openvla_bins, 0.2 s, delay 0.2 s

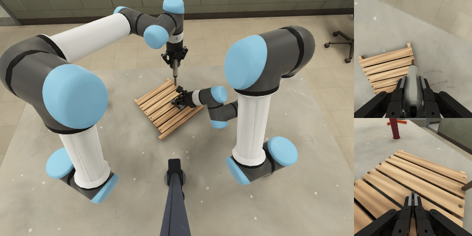R -12 -91 932, -73 5 68, 33 -84 42, 2. L -10 -278 851, 1 45 89, 91 -38 19, 27. Camera 844, 0 -45 -89

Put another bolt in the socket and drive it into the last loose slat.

128 128 128 128 128 128 0 128 128 128 128 128 128 50
